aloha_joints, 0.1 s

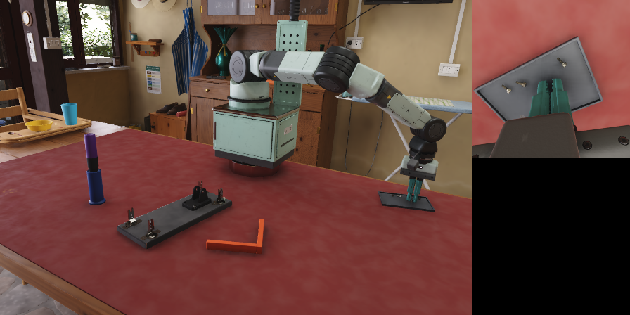R joints -64 83 54 71 -70 59 -53, -13 556 780, -1 -1 -100, 0 100 -1, 6. Camera 1125 572 1240, -82 -47 -33, -51 86 2
[-1.116, 1.456, 0.944, 1.247, -1.216, 1.028, -0.920, 0.06]

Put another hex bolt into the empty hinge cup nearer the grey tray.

[-1.117, 1.458, 0.942, 1.246, -1.217, 1.027, -0.918, 0.00]
